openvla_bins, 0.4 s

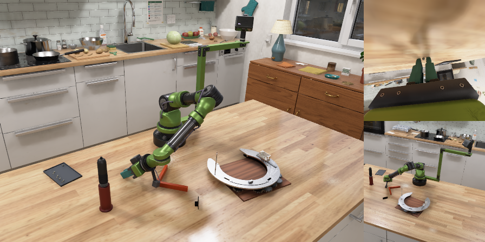R -233 219 1242, -73 39 56, -44 37 -82, 12. Camera 747, 3 -91 -42

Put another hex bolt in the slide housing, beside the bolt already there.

128 128 129 128 127 127 1
